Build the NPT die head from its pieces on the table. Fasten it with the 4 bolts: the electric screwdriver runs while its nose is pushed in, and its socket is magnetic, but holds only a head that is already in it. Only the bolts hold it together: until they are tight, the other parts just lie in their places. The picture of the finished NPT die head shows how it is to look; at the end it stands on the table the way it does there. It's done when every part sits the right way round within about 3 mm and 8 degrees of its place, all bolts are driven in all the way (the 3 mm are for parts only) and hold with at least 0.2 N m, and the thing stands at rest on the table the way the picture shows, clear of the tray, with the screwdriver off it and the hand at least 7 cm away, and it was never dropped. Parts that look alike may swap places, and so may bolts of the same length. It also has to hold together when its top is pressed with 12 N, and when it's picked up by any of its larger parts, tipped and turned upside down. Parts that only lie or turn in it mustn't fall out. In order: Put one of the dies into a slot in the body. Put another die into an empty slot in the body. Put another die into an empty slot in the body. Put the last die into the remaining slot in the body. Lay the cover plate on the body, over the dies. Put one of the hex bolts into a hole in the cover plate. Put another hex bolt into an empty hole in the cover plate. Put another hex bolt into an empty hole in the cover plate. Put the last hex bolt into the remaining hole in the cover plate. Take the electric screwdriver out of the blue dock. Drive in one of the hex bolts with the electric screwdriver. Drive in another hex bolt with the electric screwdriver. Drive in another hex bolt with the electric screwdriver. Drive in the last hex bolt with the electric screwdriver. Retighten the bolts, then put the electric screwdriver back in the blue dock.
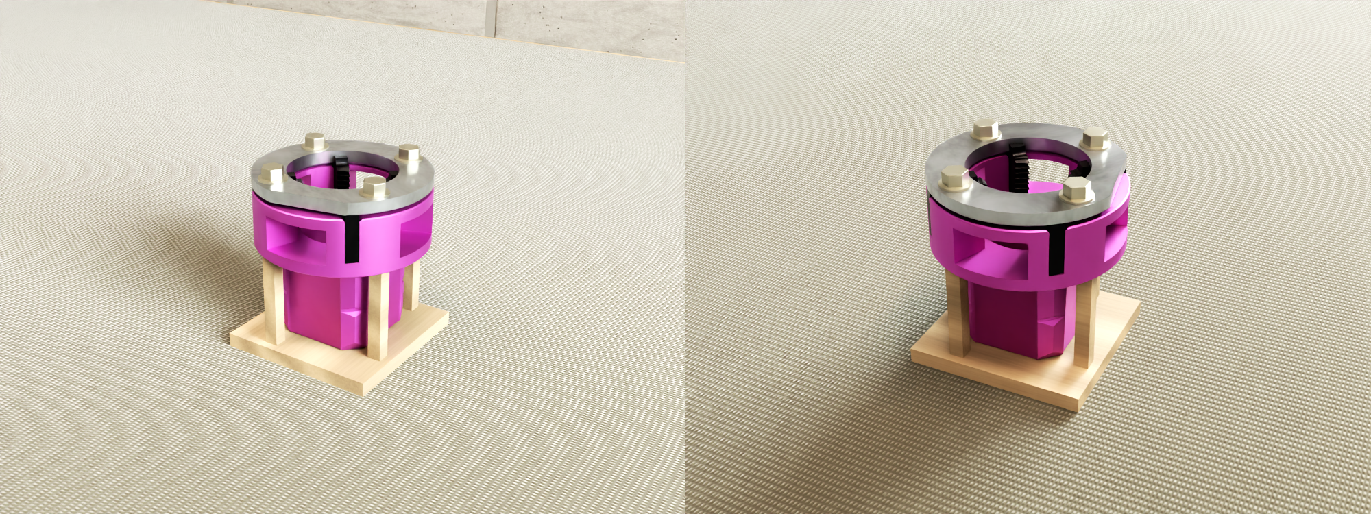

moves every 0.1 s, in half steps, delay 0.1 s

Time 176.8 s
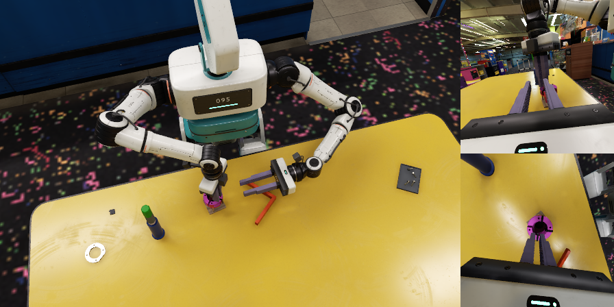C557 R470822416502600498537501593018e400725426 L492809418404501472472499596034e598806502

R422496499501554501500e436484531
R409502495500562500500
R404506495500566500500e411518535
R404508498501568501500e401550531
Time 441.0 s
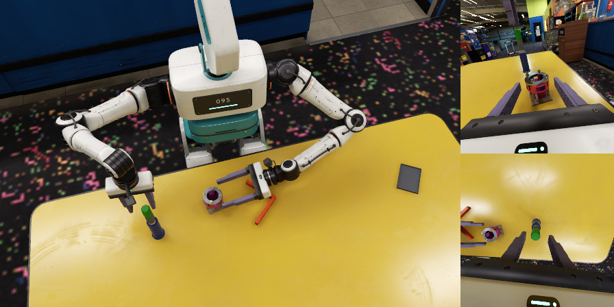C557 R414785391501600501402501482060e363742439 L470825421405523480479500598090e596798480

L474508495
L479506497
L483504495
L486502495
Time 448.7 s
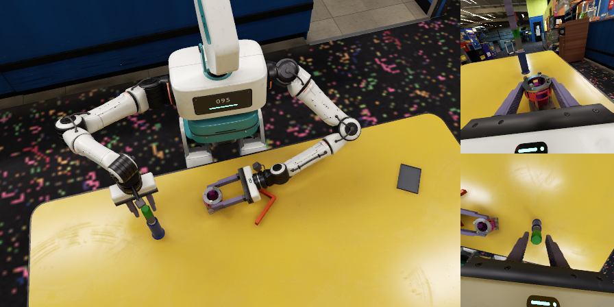C557 R414794392501600502408501461043e361746440 L462827419405523479479500598072e591800472

R500546500
R500540503
R500532500
R500522500
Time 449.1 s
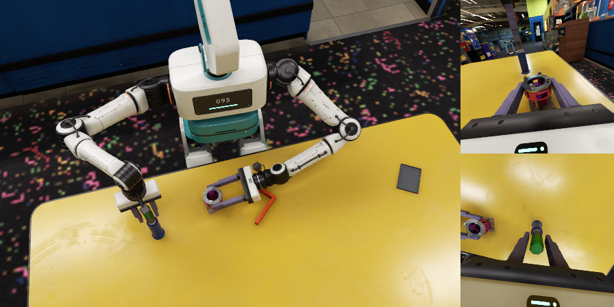C557 R415805392501600502408501461043e360750440 L462827419405523479479500598072e591800472

R501514501
R500510500
R500508500
hold
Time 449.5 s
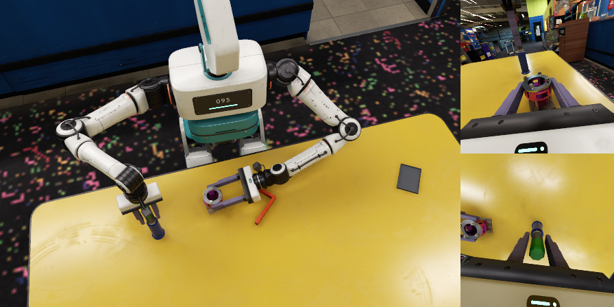C557 R415809392501600502408501461043e359752440 L462827419405523479479500598072e591800472

R500502500
hold
hold
hold
hold
hold
hold
R500500500500500500490
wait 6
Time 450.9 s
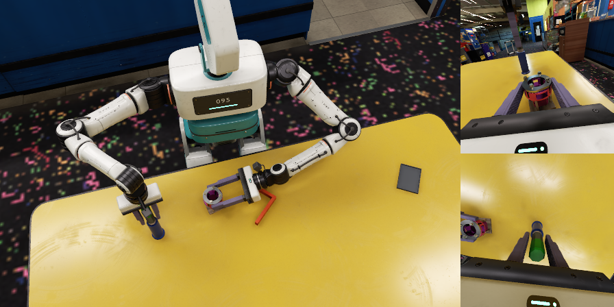C557 R415809392501600502408501461043e359752440 L462827419405523479479500598072e591800472

hold
hold
hold
R500500500500500500497
hold
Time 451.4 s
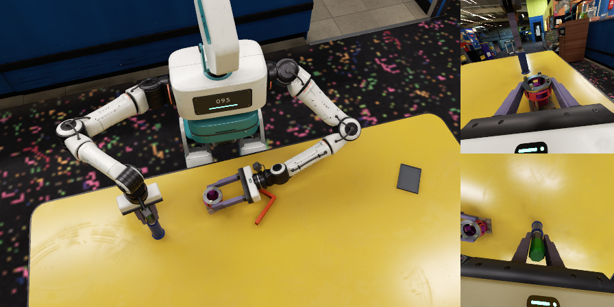C557 R415809392501600502408501461033e359752440 L462827419405523479479500598072e591800472

R500500500500500500496
hold
R500500500500500500490
R500500500500500500490
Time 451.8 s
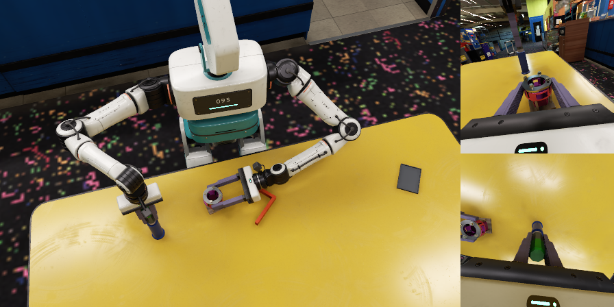C557 R415809392501600502408501461028e359752440 L462827419405523479479500598072e591800472

R500500500500500500490
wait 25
R500498500
R500494500
R499486501e500488503
R499476501
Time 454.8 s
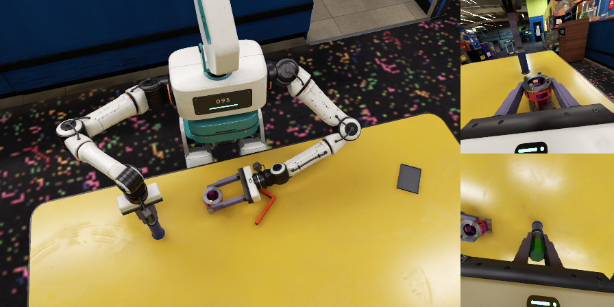C557 R415809392501600502408501461028e359752440 L462827419405523479479500598072e591800473

R501462499
R503448497
R501440499
R500434500
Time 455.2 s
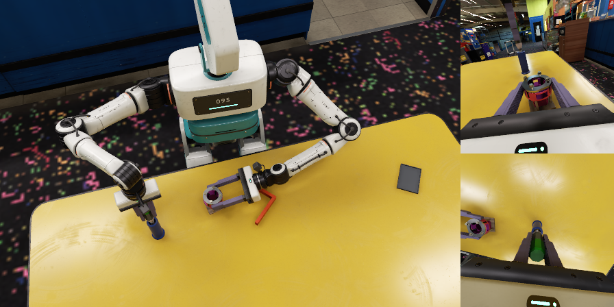C557 R415801392501600502408501461028e360748440 L462827419405523479479500598072e591800473

R503430500
R506426500
R512436508
R521452519e511468502
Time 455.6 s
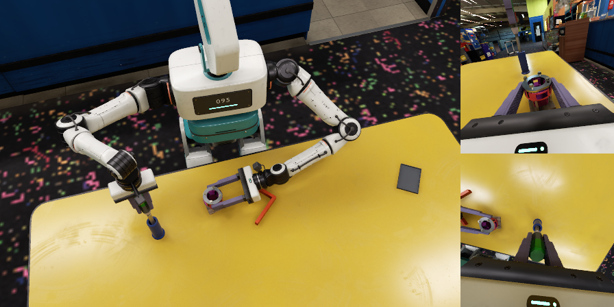C557 R416786392501600502408501461028e363743439 L462827419405523479479500598072e591800473

R539470531e512460505
R563486544
R576498551
R580500552e531480487
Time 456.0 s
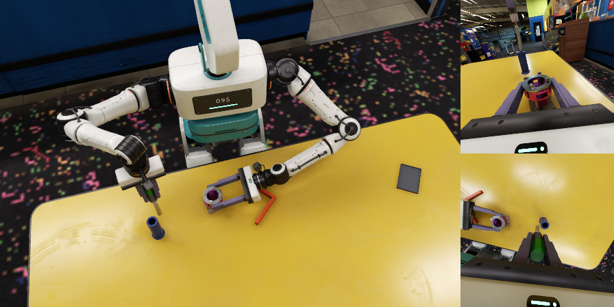C557 R425779399501600501408501461028e367736438 L462827419405523479479500598072e590800473

R583500552
R583500552
R580502552
R576506551e545476484
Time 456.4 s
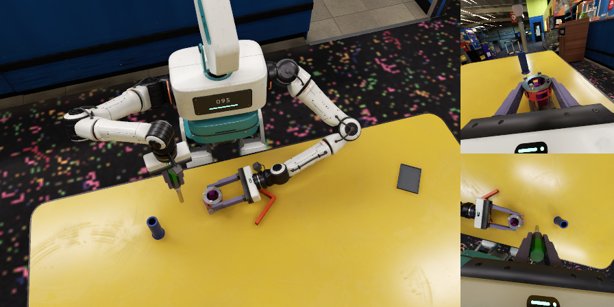C557 R443779410500600501408501461028e375731434 L462827419405523479479500598072e591800472

R563510541
R546514529
R529520519
R517522511
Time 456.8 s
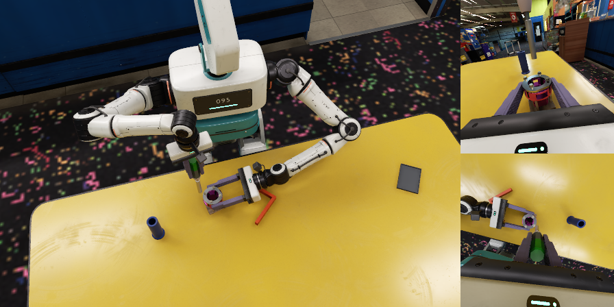C557 R457781419500600501408501461028e384727431 L462827419405523479479500598072e591800472

R506520505
R503514503
R500508500
R500506500
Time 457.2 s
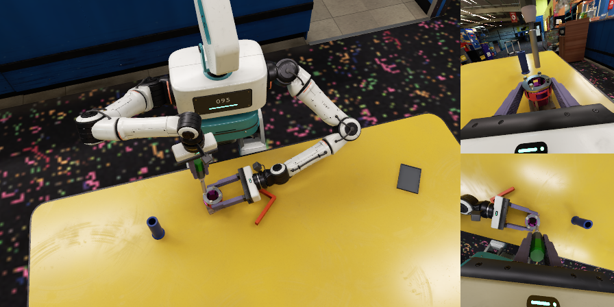C557 R459786421501600502408502461028e385729430 L462827419405523479479500598072e591800473

hold
hold
hold
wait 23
R497500500
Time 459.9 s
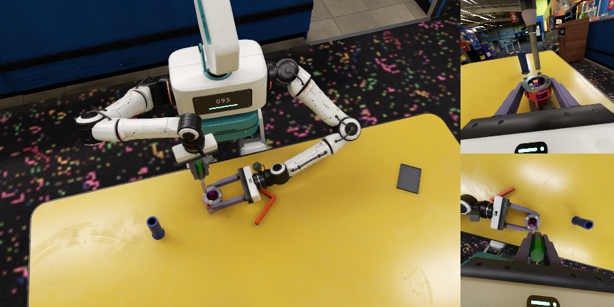C557 R459787421501600502408502461028e385729429 L462827419405523479479500598072e591800473

R497502500
R497504500
R497504500
R500504500
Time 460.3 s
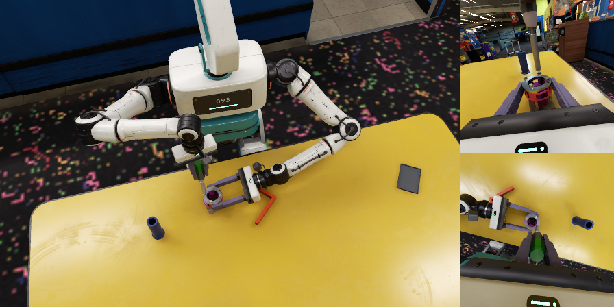C557 R459788421501600502408501461028e385730429 L462827419405523479479500598072e591800473

R500504500
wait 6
R500500500
hold
R500502500
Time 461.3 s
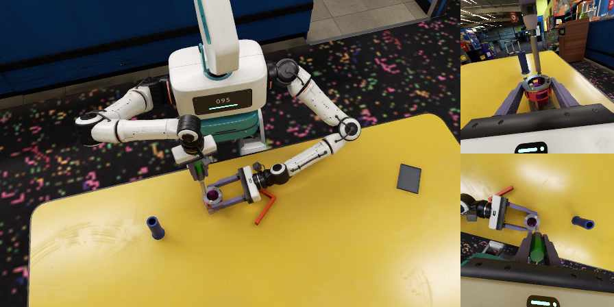C557 R459789421501600502408502461028e384730429 L462827419405523479479500598072e591800473

R499506501
R500510503
R500512500
R500514500
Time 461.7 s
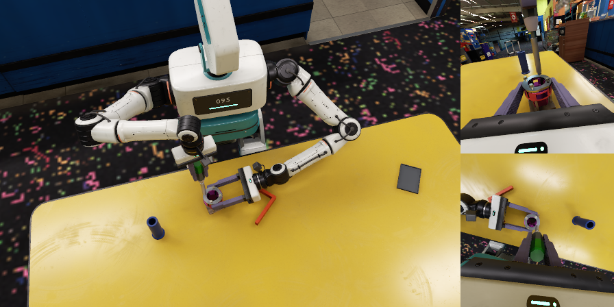C557 R458790421501600502408502461028e384731429 L462827419405523479479500598072e591800473

hold
hold
hold
R500508500
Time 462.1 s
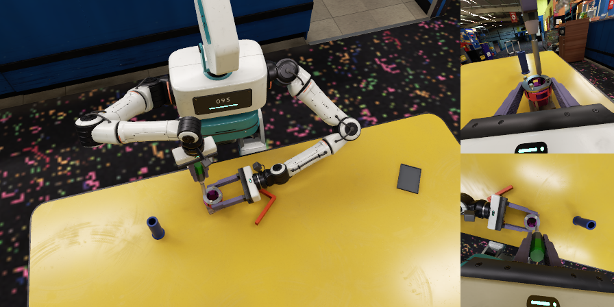C557 R459791421501600502408502461028e384731429 L462827419405523479479500598072e591800473

R500510500
hold
R499508499
R499510499
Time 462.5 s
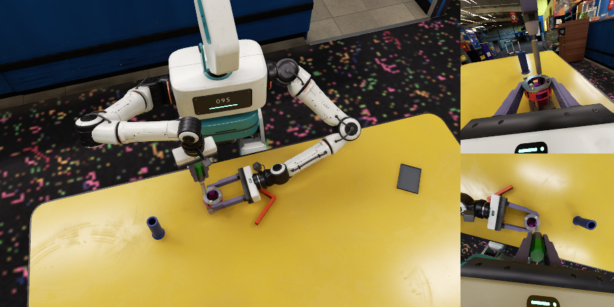C557 R459791421501600502408502461028e384731429 L462827419405523479479500598072e591800472

hold
hold
hold
hold
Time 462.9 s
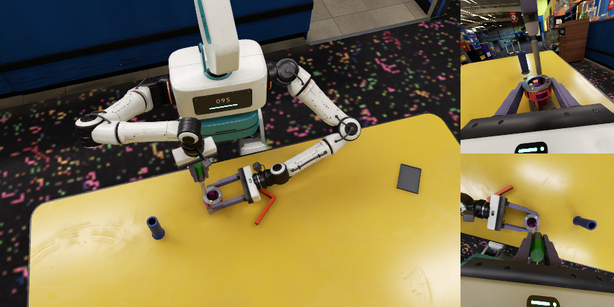C557 R459791421501600502408502461028e384732429 L462827419405523479479500598072e591800472

Re509570467
hold
R500508497500500500500
R499506499
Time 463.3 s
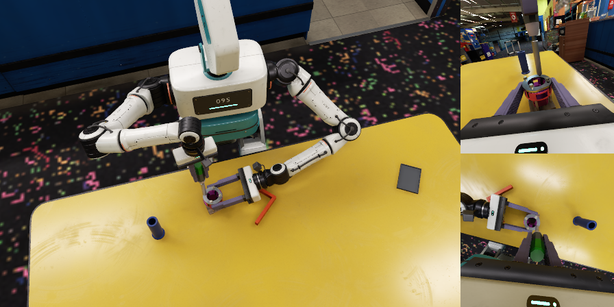C557 R459792421501600502408502461028e385740425 L462827419405523479479500598072e591800473

R499512499
R499514499
R499514499
R499514499
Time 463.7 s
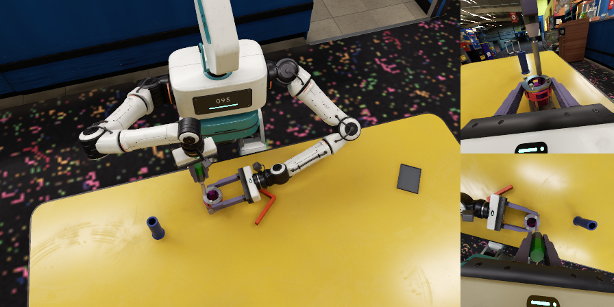C557 R458792421501600502408502461028e385740425 L462827419405523479479500598072e591800473

R499516499
hold
R500516497
R500518497
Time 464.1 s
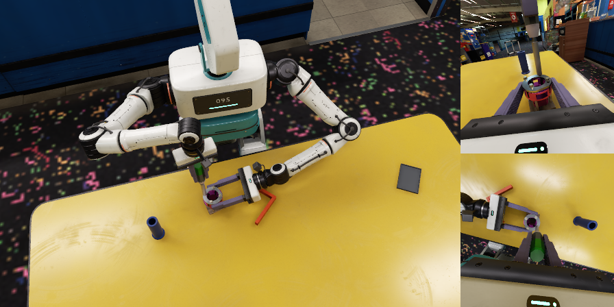C557 R458792421501600502408502461028e385740425 L462827419405523479479500598072e590800473

hold
R499518499
hold
hold
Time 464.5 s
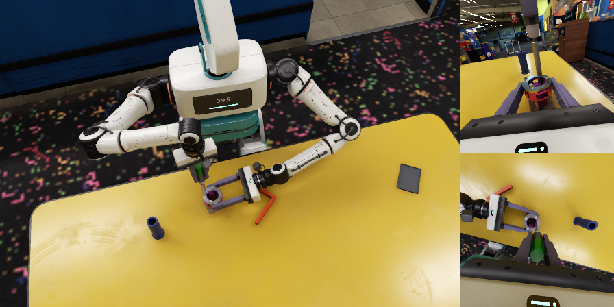C557 R459793421501600502408502461028e385741424 L462827419405523479479500598072e590800472

hold
hold
hold
R499516499
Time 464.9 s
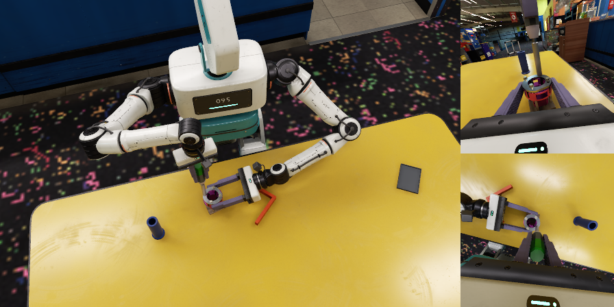C557 R459793421501600502408502461028e385741424 L462827419405523479479500598072e591800472

R499518499
hold
hold
hold
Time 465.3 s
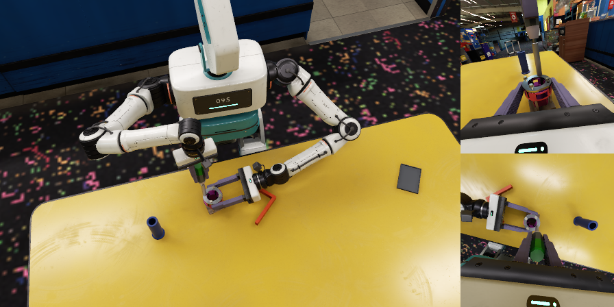C557 R459793421501600502408502461028e385741424 L462827419405523479479500598072e590800472

hold
hold
L500500500500500500500
hold
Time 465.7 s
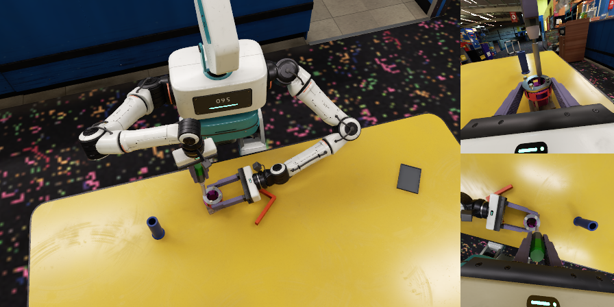C557 R458793421501600502408502461028e385741424 L462827419405524479479499598072e591800472

hold
hold
hold
hold
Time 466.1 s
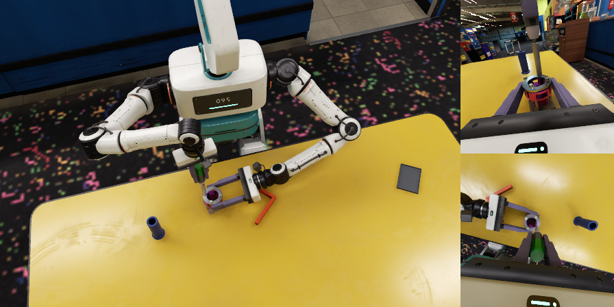C557 R458793421501600502408502461028e385741424 L462827419405524479479499598072e591800472

Re528606466
hold
hold
hold
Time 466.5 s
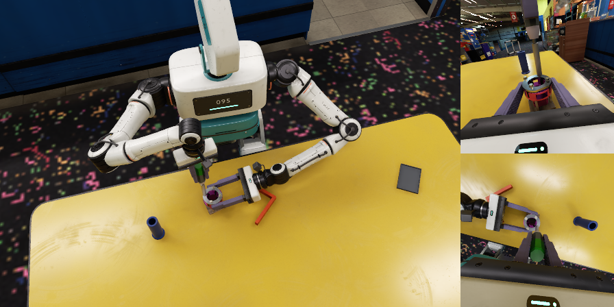C557 R459793421501600502408502461028e389753420 L462827419405524479478499598072e591800472

hold
hold
hold
hold
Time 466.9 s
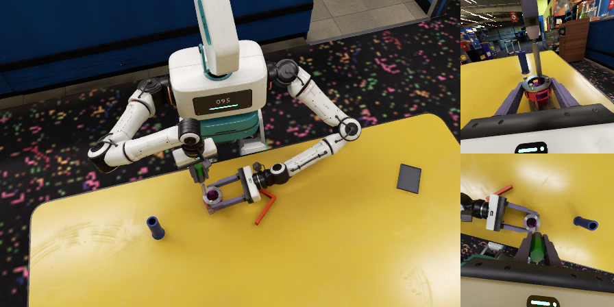C557 R458793421501600502408502461028e389753420 L462827419405524479478499598072e591800472

hold
hold
hold
hold
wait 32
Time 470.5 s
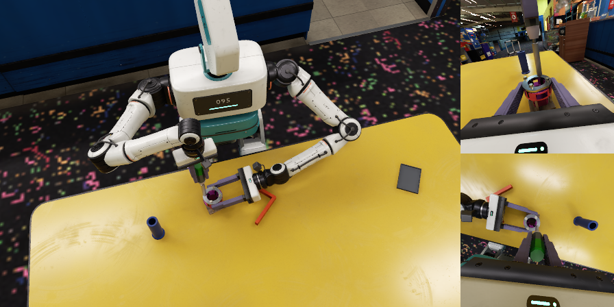C557 R458793421501600502408502461028e389753420 L462827419405524479478499598072e591800472

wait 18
R499514499
R499510499e493494502
R499500499e493482505
R499490499e495478506
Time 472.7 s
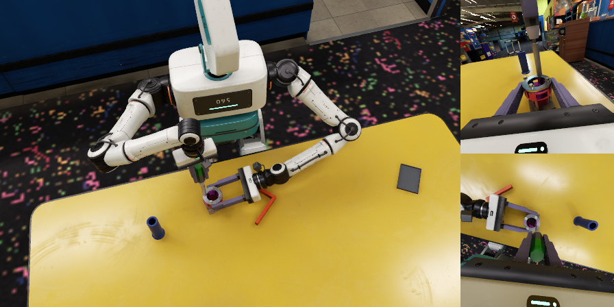C557 R458793421501600502408502461028e388752420 L462827419405524479478499598072e591800472

R501484499e499470507
R506474500e502460507
R515474498e510456507
R527484498e517460505
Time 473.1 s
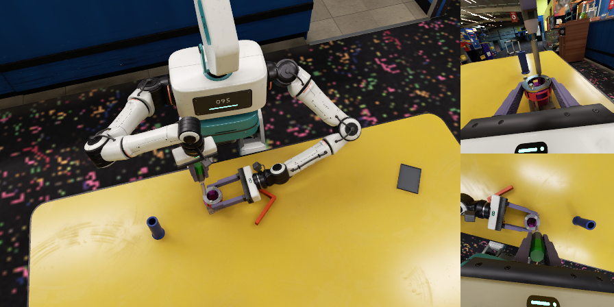C557 R459789421501600502408502461028e388746422 L462827419405524479478499598072e591800472

R537492496e526464502
R544496491e533466500
R542502493
R537506496
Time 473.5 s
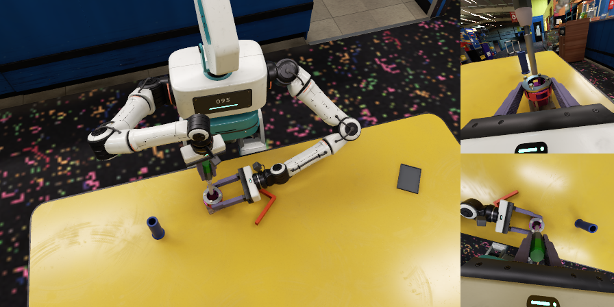C557 R467787420501600502408501461028e394737422 L462827419405524479478499598072e591800472

R525506499
R514506499
R506504500
R501502499
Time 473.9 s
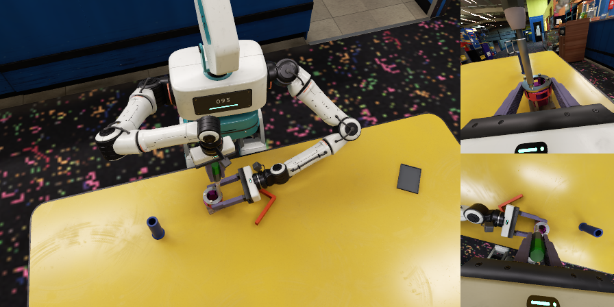C557 R473789419501600501408501461028e399737421 L462827419405524479478499598072e591800472

hold
hold
hold
hold
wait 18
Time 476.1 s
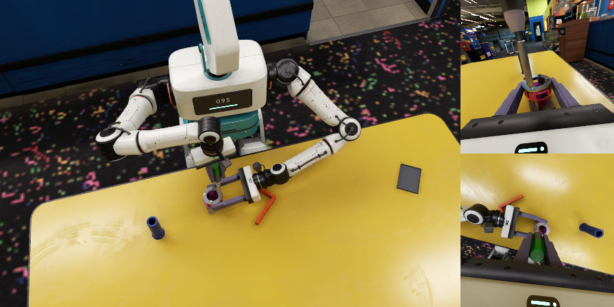C557 R473789419501600501408501461028e399737421 L462827419405523479479499598072e591800472

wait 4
R500502500
R500508503
R500514503
hold
hold
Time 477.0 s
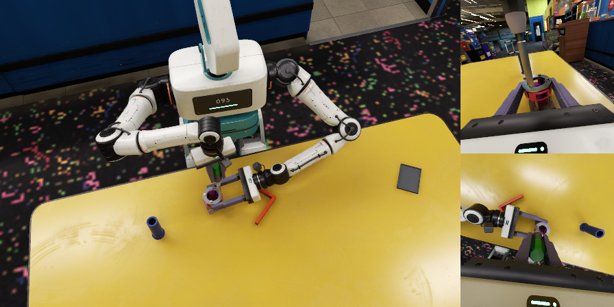C557 R473790419501600501408501461028e399738421 L462827419405523479479499598072e591800472

R501510499
R500512497
hold
hold
